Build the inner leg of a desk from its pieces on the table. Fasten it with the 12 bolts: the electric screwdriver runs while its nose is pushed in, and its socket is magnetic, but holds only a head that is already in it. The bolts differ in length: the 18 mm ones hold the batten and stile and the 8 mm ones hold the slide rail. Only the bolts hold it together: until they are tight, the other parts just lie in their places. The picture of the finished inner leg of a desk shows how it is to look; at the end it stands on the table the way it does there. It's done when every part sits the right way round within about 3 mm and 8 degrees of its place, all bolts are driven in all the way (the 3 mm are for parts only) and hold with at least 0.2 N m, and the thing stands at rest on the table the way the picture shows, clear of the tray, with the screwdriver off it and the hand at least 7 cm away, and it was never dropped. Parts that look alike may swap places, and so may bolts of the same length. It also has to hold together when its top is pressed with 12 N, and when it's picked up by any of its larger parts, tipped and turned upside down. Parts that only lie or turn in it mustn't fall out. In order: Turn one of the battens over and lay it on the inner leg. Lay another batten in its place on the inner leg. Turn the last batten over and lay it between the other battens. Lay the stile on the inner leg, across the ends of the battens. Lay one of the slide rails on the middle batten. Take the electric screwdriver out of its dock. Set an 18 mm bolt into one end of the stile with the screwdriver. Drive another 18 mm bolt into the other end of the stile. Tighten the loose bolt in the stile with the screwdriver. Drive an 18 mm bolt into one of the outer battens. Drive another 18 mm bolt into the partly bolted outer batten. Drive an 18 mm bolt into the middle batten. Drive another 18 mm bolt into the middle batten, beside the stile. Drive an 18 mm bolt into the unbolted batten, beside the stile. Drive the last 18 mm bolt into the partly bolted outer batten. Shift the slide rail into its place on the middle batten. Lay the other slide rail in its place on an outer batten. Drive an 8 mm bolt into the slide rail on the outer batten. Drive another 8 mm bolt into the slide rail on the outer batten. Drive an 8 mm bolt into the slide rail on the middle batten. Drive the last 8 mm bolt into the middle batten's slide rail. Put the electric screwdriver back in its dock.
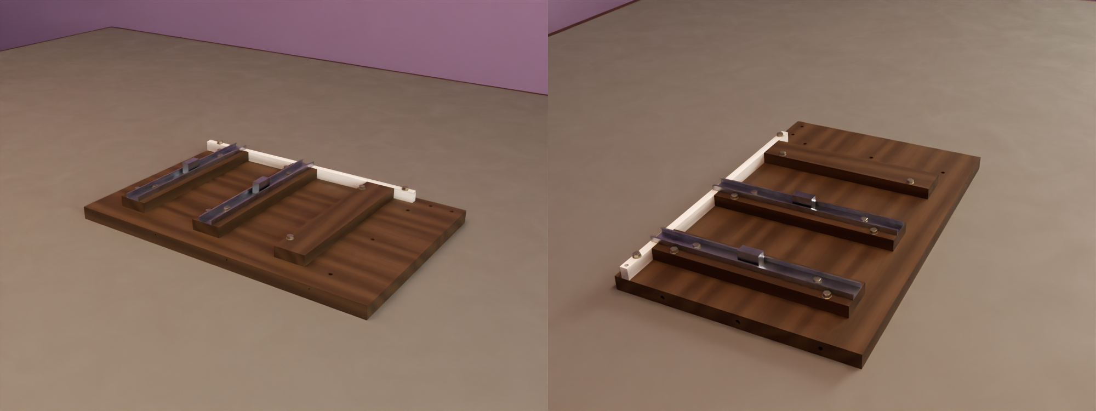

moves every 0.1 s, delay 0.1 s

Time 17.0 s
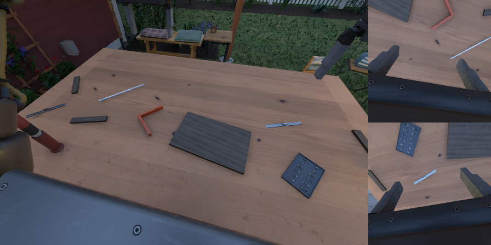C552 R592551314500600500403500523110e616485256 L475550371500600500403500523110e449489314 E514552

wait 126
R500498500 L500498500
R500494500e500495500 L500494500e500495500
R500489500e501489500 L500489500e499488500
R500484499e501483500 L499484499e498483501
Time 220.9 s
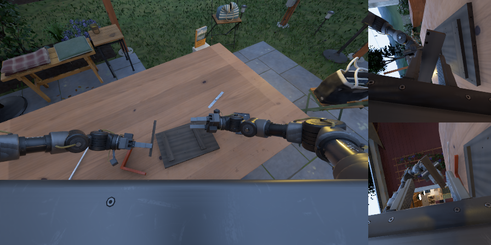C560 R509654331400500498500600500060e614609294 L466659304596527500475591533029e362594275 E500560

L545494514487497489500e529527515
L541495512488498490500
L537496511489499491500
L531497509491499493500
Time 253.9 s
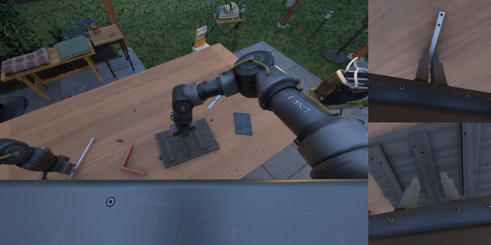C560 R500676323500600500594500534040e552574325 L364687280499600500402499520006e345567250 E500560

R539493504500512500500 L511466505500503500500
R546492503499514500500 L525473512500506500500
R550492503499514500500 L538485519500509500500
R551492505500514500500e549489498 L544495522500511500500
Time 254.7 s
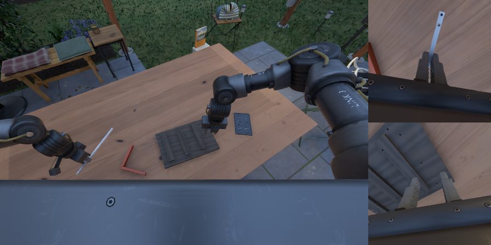C560 R537669327500600500600500496040e590568325 L388675292500600500409499541006e348569263 E500560

R549494503500515499500 L545500524500511500500
R544494504500513500500 L545500523500511500500
R536494504500511500500 L545500521500512500500
R527495502500508500500 L545500521500512500500e534509542
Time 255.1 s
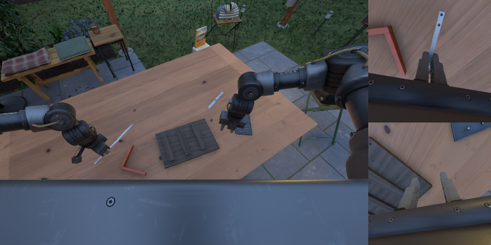C560 R558666329500600499597500475040e608565319 L408674302500600501417499556006e358576282 E500560

R516496500500505499500 L544500522500511500500
R507498500 L545500523500511500500
L544500523500511500500
L544500523500512500500
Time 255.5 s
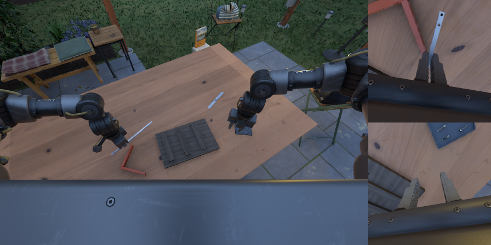C560 R566665329500600500594500466040e615563315 L427675312500600500428499570006e374580299 E500560

L545500523500512500500e543502530
L546499522500511500500
L548499522501511500500
L547500522501512500500
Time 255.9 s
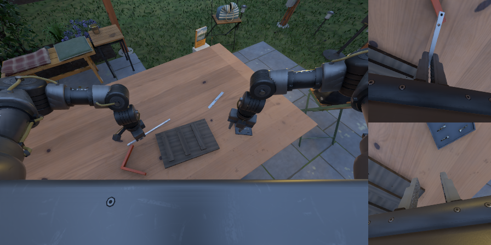C560 R566665329501600500594499467040e615563315 L446675322500600500441500581006e393582312 E500560

L547501523500512500500
L546500523500512500500
L542503520501510499500e543498513
Re500497501 L534510516501508499500
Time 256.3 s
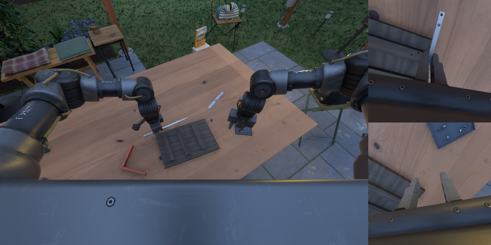C560 R566665329501600500594499467040e615563315 L467675332499600500457500590006e413583320 E500560

L523516511500506500500
L511517505500503500500
L502513501
hold
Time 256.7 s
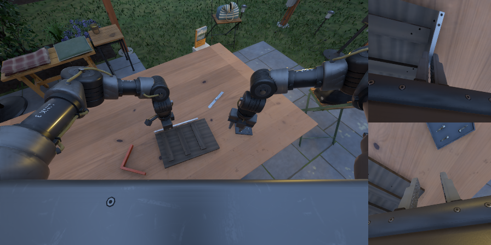C560 R566664329501600499594499467040e614562316 L477680337499600500465500594006e426584322 E500560

hold
hold
L500500500
hold
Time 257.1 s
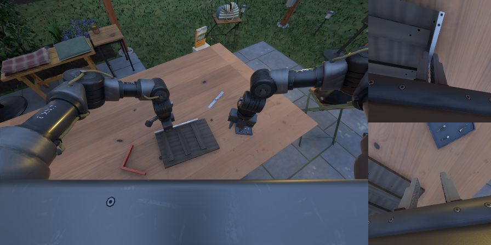C560 R566664329501600500594499467040e614562316 L477682337500600501465499594006e426585322 E500560

hold
hold
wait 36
L500502499
L501505498
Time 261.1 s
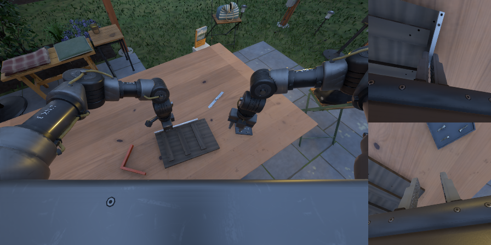C560 R566664329501600500594499467040e614562316 L477682337500600501465499594006e426585322 E500560

L502507497
L501507497
L501505497
L500504498
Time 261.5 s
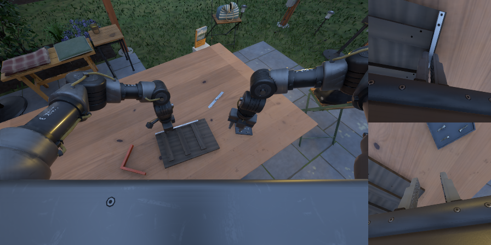C560 R566664329501600500594499467040e614562316 L478684336500600500465499594006e427587321 E500560

L500503499
hold
hold
hold
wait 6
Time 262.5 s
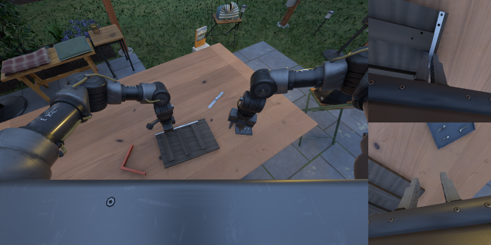C560 R566664329501600499594499467040e614562316 L478685336500600501465499594006e427588321 E500560

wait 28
L500500499499500500514
L500500499499500500511
hold
hold
L500499500
